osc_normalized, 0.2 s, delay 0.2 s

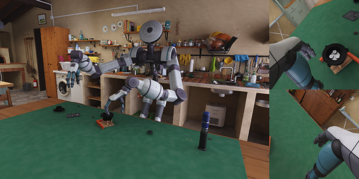R 827 -334 307, 0 -1 -100, 91 42 0, 116, tips 21 -10 153, 34 126 154, 9 127 154. L 775 23 129, 0 -1 -100, -77 63 0, 85, tips 21 -7 153, 34 -113 155, 9 -113 155. Base. Camera 1669 665 531, -86 -46 -21, -48 88 2

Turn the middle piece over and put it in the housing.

[0.000, 0.000, 0.000, 0.000, 0.000, 0.000, -0.95, 0.000, 0.000, 0.000, 0.000, 0.000, 0.000, 0.000, 0.000, 0.000, 0.035, 0.287, -0.063, -0.002, -0.001, 0.070, 0.09, 0.000, -0.029, 0.000, 0.001, 0.042, 0.001, 0.000, 0.049, 0.000, 0.000, 0.000, 0.000]
